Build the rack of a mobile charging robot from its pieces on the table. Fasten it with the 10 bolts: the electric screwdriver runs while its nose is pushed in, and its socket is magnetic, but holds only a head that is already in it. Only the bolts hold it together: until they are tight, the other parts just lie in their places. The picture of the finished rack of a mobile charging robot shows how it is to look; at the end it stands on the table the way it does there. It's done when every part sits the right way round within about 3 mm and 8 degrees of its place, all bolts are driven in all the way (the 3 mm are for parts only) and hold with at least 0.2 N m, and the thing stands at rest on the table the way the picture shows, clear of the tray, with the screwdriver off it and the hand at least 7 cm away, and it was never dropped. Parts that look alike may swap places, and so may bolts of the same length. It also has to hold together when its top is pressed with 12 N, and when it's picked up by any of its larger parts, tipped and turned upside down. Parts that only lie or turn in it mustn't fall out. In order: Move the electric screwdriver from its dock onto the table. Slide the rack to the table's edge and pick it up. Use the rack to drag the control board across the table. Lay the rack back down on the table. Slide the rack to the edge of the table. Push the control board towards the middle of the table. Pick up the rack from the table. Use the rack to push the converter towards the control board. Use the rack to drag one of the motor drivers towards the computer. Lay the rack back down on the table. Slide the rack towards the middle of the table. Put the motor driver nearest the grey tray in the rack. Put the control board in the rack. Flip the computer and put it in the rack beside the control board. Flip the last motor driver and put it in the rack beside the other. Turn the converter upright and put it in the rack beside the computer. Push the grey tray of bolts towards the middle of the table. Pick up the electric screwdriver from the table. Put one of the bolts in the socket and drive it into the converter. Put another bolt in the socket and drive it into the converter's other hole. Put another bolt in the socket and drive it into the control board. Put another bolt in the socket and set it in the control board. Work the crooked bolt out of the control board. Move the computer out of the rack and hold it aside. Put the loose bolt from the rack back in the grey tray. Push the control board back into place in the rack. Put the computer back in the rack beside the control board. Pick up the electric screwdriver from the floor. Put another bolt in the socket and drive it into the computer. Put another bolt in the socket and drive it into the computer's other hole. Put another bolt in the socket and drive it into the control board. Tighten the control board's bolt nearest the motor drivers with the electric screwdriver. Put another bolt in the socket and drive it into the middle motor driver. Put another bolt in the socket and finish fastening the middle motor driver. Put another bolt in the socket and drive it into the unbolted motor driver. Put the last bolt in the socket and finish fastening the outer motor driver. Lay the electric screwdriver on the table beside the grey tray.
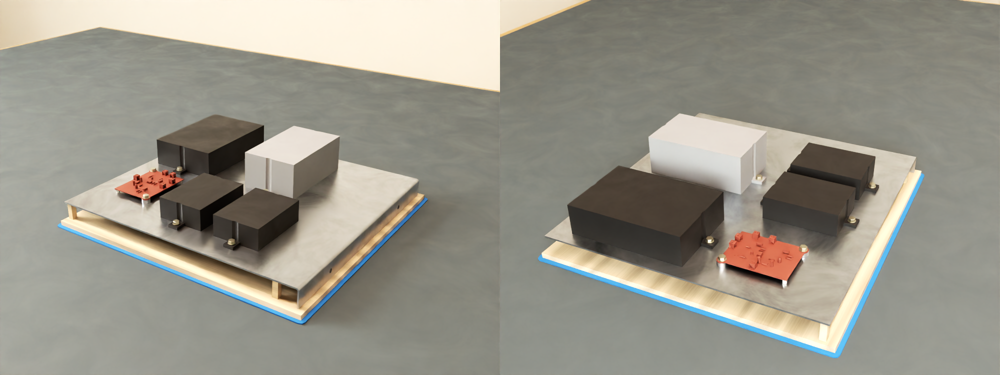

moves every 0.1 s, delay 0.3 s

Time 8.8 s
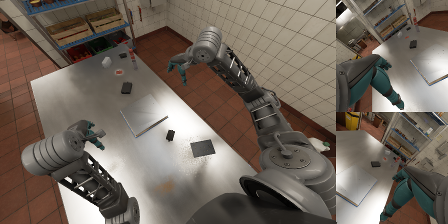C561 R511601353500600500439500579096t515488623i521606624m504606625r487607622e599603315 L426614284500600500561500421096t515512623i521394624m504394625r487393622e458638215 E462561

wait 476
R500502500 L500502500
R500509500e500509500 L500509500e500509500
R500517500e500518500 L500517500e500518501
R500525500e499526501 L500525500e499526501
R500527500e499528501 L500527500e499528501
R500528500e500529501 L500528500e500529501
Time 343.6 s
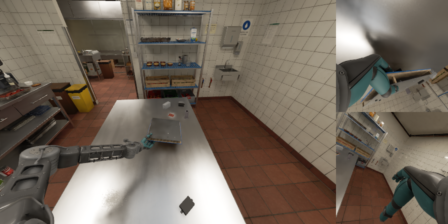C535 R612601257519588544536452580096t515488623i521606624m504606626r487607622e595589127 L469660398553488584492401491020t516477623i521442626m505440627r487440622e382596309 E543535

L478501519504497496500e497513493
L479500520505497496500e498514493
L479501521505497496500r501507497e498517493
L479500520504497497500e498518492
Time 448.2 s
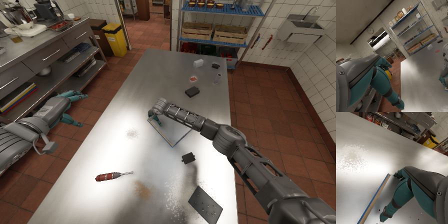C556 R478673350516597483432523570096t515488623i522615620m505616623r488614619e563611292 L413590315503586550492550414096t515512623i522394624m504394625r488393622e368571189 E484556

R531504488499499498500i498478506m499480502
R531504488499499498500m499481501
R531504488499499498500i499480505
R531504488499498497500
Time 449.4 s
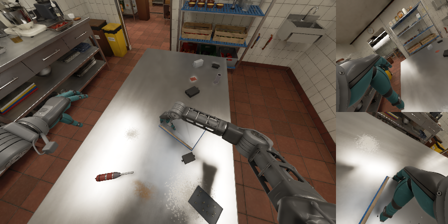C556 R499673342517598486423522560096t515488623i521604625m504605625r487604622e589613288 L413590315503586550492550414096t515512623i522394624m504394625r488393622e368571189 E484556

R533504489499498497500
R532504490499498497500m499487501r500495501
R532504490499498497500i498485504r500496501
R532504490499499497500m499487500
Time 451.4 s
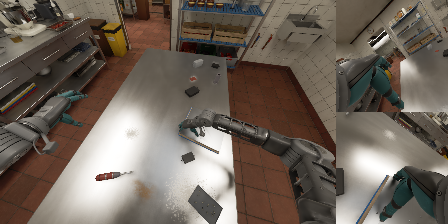C556 R535674327520598491411522541096t515488623i521608623m504608625r487607622e622603274 L413591315503586550492550414096t515512623i522394624m504394625r488393622e368571189 E484556

R535504490499498496500
R535504490499498496500i499478505m499482501r500496501
R535504491499498497500m499482502
R534504491499498497500
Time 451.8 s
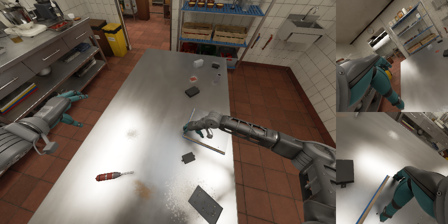C556 R542674325520598492409521537096t515488623i521607624m504607625r488607622e627599270 L413591315503586550492550414096t515512623i522394624m504394625r488393622e368571189 E484556

R534504490499497496500i499477505r500496500
R534504490498497496500m500481501
R534504490498497497500i500477505
R534504490499497497500
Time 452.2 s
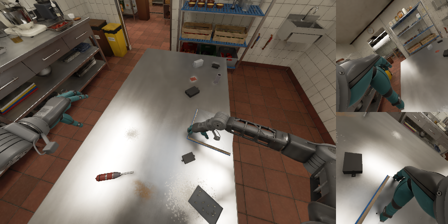C556 R549674322520598493408521533096t515488623i521607624m504607625r487606622e632595267 L413591315503586550492550414096t515512623i522394624m504394625r488393622e368571189 E484556

R535503491499497496500i500477505r500498501
R536503492499498496500
R536503494499498496500
R537503494500498496500r499498501
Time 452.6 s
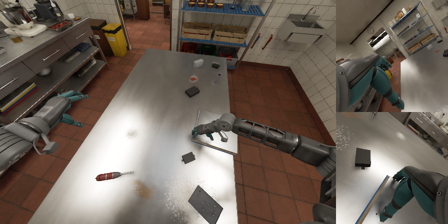C556 R556674319520598494406521527096t515488623i521606624m504606625r488605621e636591263 L413591315503586550492550414096t515512623i522394624m504394625r488393622e368571189 E484556

R537503495500498496500
R537503495500498496500i498477505m498482502r499498501
R535503497500498495500
R529503499i497477505
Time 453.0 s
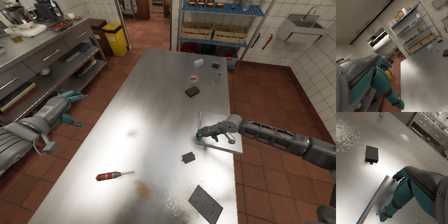C556 R563674316520598495405521522096t515488623i522606624m505606625r488606622e639586260 L413591315503587550492550414096t515512623i522394624m504394625r488393622e368571190 E484556

Rm497482501
Ri497476505r500498500
hold
hold
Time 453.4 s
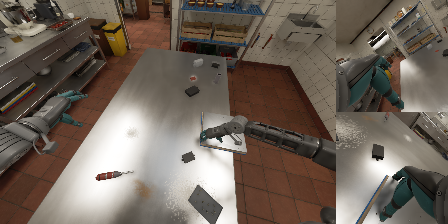C556 R569674314520598496404521517096t515488623i522607624m505607625r487607622e641582258 L413591315503587550492550414096t515512623i522394624m504394625r488393622e368571190 E484556

hold
hold
Rm497482501
hold
Ri498476505
Rr500499501
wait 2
Ri498475505
R518503503
R511501502500503493500
R507493501500504492500r501499500
R508479501500503493500
R511466502i499479504m499485501r500501499
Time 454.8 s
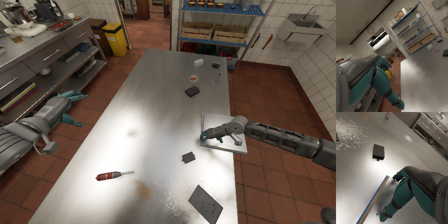C556 R569674314521598496404521517096t515488623i521606624m504606625r487606622e641582258 L413591315503587550492550414096t515512623i522394624m504394625r488393622e368571190 E484556

R511457504m500487501
R502458505501502500500i499497500m500503500
R491460507502504503500i501517497m502514499
R487460511503507506500i502521496m502515499
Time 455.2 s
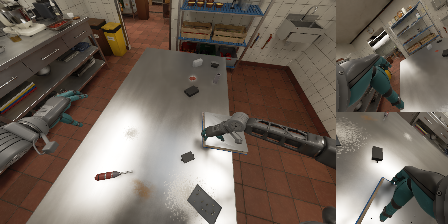C556 R570664314527596495406528520085t515488623i519586629m502591626r488606622e641580258 L414591315503587550492550414096t515512623i522394624m504394625r488393622e368571190 E484556

R486459517505510509500i502516496
R482460521507512512500i501507498m501504499
R478461521508513513500i500503499
R477462521508513512500
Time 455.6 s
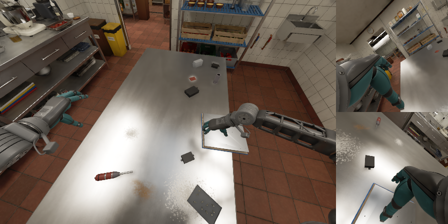C556 R564653315522598497406522527096t515488623i521601626m504604626r487607621e641579253 L412596311503587550493550414096t515512623i522394624m504394625r488393622e366576186 E484556

R478461522508513512500
R478461523508513513500
R479461522508513513500
R478462521508513512500
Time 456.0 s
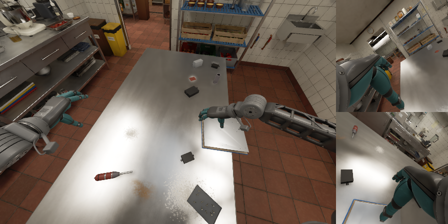C556 R555637323505600505411502545096t515488623i521605624m504606625r487607621e641577252 L412596311503587550493550414096t515512623i522394624m504394625r488393622e366576186 E484556

R478463521508513512500
R477463522508512512500
R478463522508512512500
R478463521508513512500e491509515
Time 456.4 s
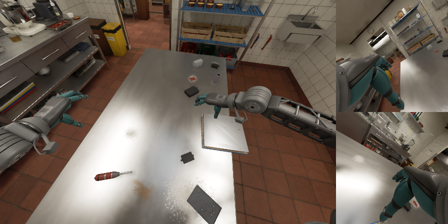C556 R545620333489598517422481560096t515488623i521605624m504606625r487607621e640578254 L412596311503587550493550414096t515512623i522394624m504394625r488393622e366576186 E484556

R480466519508512512500
R483471516507510510500
R488481512504507507500
R493488507502504504500
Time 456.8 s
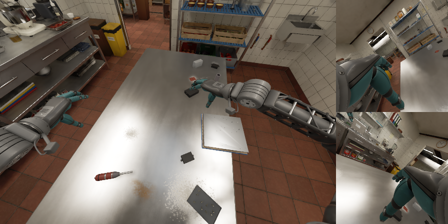C556 R535605342477592530439462569096t515488623i521605624m504606625r487607621e637582260 L412596311503587550493550414096t515512623i522394624m504394625r488393622e366576186 E484556

hold
hold
hold
hold
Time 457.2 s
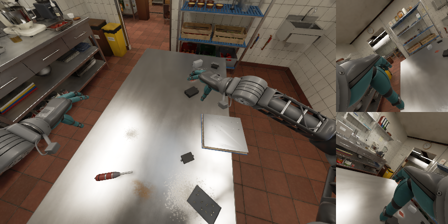C556 R531598347472588537449453572096t515488623i521605624m504606625r487607621e633587265 L412597311503587550493550414096t515512623i522394624m504394625r488393622e366576186 E484556

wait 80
B500500501
B500501506
B500501515
B501502527
B502503538
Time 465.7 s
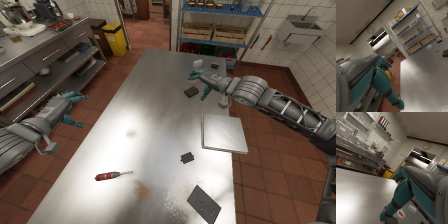C556 R531599347472588537449453572096t515488623i521605624m504606625r487607621e633587265 L411597311503587550493550414096t515512623i522394624m504394625r488393622e366576186 E484556

B503504548
B504505556
B504506564
B505506571
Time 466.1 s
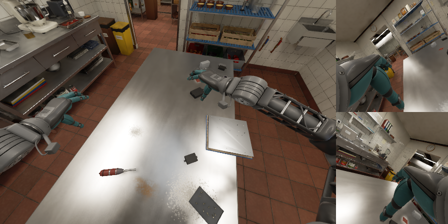C557 R533591348472588537449453572096t515488623i521605624m504606625r487607621e635579265 L413590314503586550492550414096t515512623i522394624m504394625r488393622e367569189 E484556

B505506577
B506507581
B507506583
B508506585
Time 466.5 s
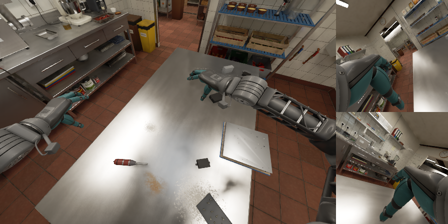C556 R528597348471588537447453571096t515488623i521605624m504606625r487607621e632585268 L409595310502586550494550414096t515512623i522394624m504394625r488393622e366574184 E484556

B507506584
B507505582
B508504579
B508503575
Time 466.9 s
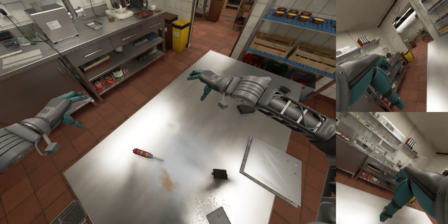C556 R530593348471588537447453571096t515488623i521605624m504606625r487607621e634581268 L412592311502586550494550414096t515512623i522394624m504394625r488393622e369571184 E484556

B507503568
B505502561
B505501552
B504501543
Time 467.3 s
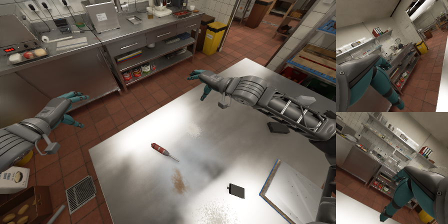C556 R531595349471588537447453571096t515488623i521605624m504606625r487607621e635583269 L412593311502586550494550414096t515512623i522394624m504394625r488393622e369573185 E484556

B503501533
B502500522
B501500511
hold
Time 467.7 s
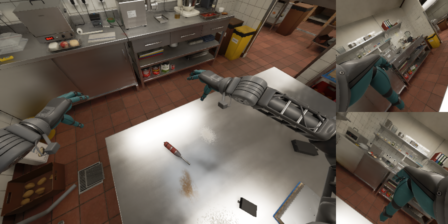C556 R530595350472588537448453572096t515488623i521605624m504606625r487607621e632584268 L411594314503586550493550414096t515512623i522394624m504394625r488393622e366573188 E484556

hold
hold
hold
hold
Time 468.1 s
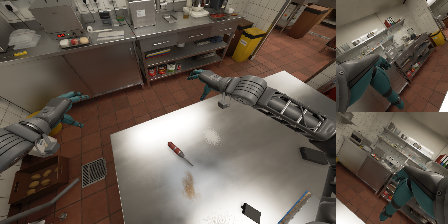C557 R535597347472588537449453572096t515488623i521605624m504606625r487607621e637585266 L415595312503586550493550414096t515512623i522394624m504394625r488393622e370575186 E484556

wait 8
Rt502505502i501501500m500497500
Rt508528504i503503499m500478498r500485502
Rt515563495i505503498m501441475r501448490
Rt514575478i506500499m501441452r502433462
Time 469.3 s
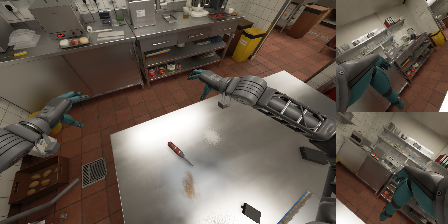C557 R535597347472588537449453572096t515488623i521605624m504606625r487607621e637585266 L415595312503587550493550414096t515512623i522394624m504394625r488393622e370575186 E484556

Rt509561468i505503498m502463445r503452439
Rt504530478r502482453
Rt502512487i502506497m500499488
Rt500505494m500500495r500500494
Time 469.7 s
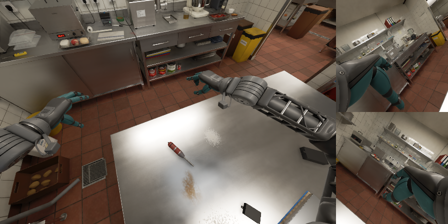C557 R535597347472588537449453572017t529545621i526605625m505549601r489554610e637585266 L415595312503587550493550414096t515512623i522394624m504394625r488393622e370575186 E484556

Rt500503495r500501495
Rt500501499
hold
E497499
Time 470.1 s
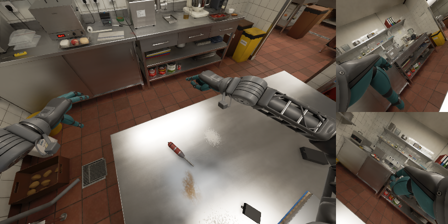C557 R535597347472588537449453572000t533577596i528605624m506540567r490536563e637585266 L415595312503587550493550414096t515512623i522394624m504394625r488393622e370575186 E484556

E480494
Rt500500499 E452486
E417476
E386468
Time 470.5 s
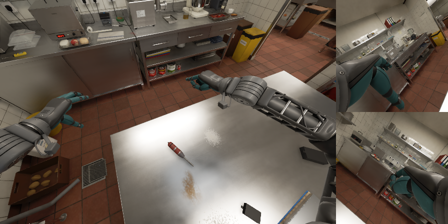C557 R534597347471588537448453572000t533578595i528605624m505540564r490537559e637585266 L415595312503587550493550414096t515512623i522394624m504394625r488393622e370575186 E483556

E362461
E349457
E347456
E358460
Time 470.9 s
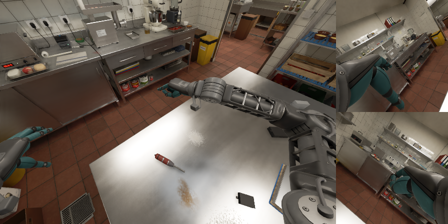C552 R501599348463588528431453556000t533578594i528605624m505540564r490537559e621587297 L395598282489587549516550415096t515512623i522394624m504394625r488393622e385577149 E464550

E381466
E414476
E450486
hold
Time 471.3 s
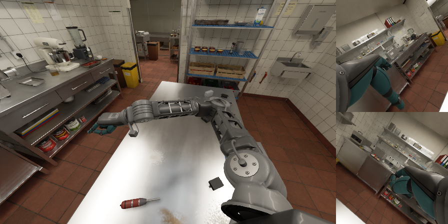C541 R431600329453588502412453507000t533578594i528605624m505540564r490537559e559588355 L382599215463587534562550439096t515512623i522394624m504394625r488393622e449578099 E428540

hold
hold
hold
hold
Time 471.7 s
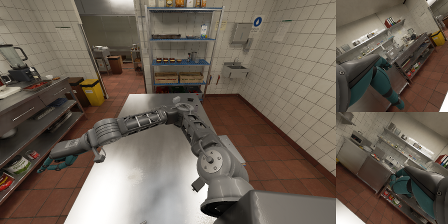C537 R406601302455588488414453480000t533578594i528605624m505540564r490537559e521589365 L393599178455587522577550460096t515512623i522394624m504394625r488393622e491578088 E415537

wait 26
R500500502
R501501508501502498500
R503502518503503496500
R505503532505506493500
R506504543507508491500
R507505549508509490500
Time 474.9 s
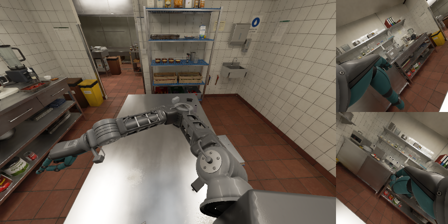C536 R405601302456589488413454480000t533578594i528605624m505540564r490537559e520588366 L393599177455587521577550461096t515512623i522394624m504394625r488393622e493578088 E415537

R508505551508509489500
R508506552508510488500
R508506553509510488500
R507506553509510488500
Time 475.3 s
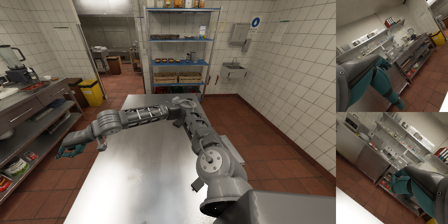C536 R408603319465594501407466485000t533578594i528605624m505540564r490537559e525584367 L393599177455587521577550461096t515512623i522394624m504394625r488393622e493578088 E415537

R506505553509510489500
R506505553509510489500
R507505553509510489500
R507505552509510488500
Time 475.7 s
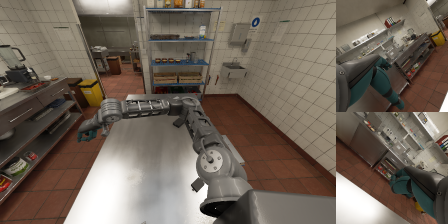C536 R412605341483597515402483496000t533578594i528605624m505540564r490537559e527581368 L393599177455587521577550461096t515512623i522394624m504394625r488393622e493578088 E415537

R507506552509510488500
R507506552509510488500
R508506553509510489500
R510507552509511489500
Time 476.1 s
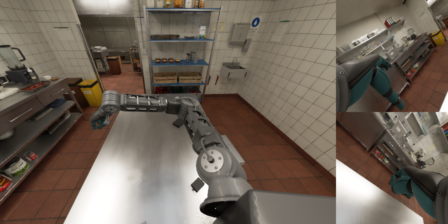C536 R416607364501596528400499509000t533578594i528606624m505540564r490537559e525582367 L393599177455587521577550461096t515512623i522394624m504394625r488393622e493578088 E415537

R513507552510511488500
R516507550510510488500e490500498
R520507549509510489500
R525506548508512492500
